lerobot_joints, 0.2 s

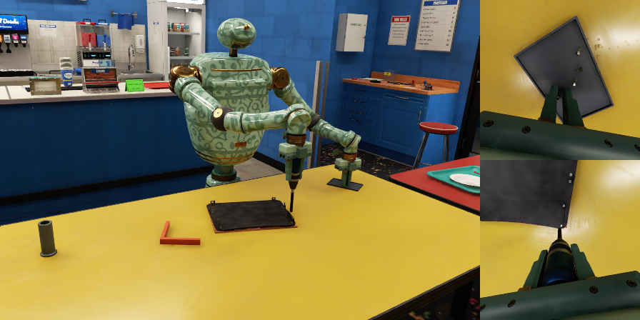R joints 72 -3 -43 47 83 -127 -102, 605 -59 197, 3 0 -100, 0 100 0, 36. L joints 12 44 -10 91 79 -109 28, 400 432 16, 0 0 -100, 26 97 0, 11. Torso joints 353. Base. Camera 1611 -907 661, -81 50 -30, 52 85 3
{"right_j1.pos": 72.0, "right_j2.pos": -3.4, "right_j3.pos": -43.2, "right_j4.pos": 46.9, "right_j5.pos": 82.5, "right_j6.pos": -126.7, "right_j7.pos": -101.7, "right_grip.pos": 33, "left_j1.pos": 11.9, "left_j2.pos": 43.8, "left_j3.pos": -10.3, "left_j4.pos": 91.4, "left_j5.pos": 78.8, "left_j6.pos": -108.6, "left_j7.pos": 28.4, "left_grip.pos": 10, "t1.pos": 352.7, "forward.pos": 0.0, "left.pos": 0.0, "turn_left.pos": 0.0}

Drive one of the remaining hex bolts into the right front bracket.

{"right_j1.pos": 72.0, "right_j2.pos": -3.4, "right_j3.pos": -43.2, "right_j4.pos": 47.0, "right_j5.pos": 82.7, "right_j6.pos": -126.9, "right_j7.pos": -101.5, "right_grip.pos": 0, "left_j1.pos": 11.9, "left_j2.pos": 43.7, "left_j3.pos": -10.3, "left_j4.pos": 91.4, "left_j5.pos": 78.7, "left_j6.pos": -108.6, "left_j7.pos": 28.4, "left_grip.pos": 6, "t1.pos": 352.8, "forward.pos": 0.0, "left.pos": 0.1, "turn_left.pos": 0.0}
